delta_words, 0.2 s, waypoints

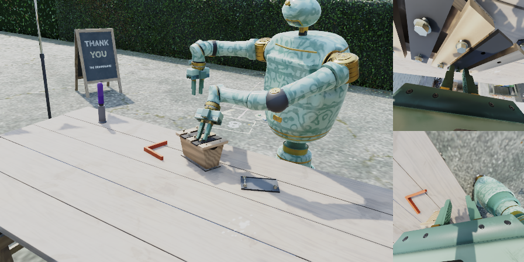R 23 456 1648, 0 100 0, 78 0 63, 34. L 47 557 1307, -29 76 -58, 86 -7 -51, 20. Base. Camera 692, 2 38 93, 100 -4 0

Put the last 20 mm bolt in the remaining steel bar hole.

R right 0 L up 1 B500500500
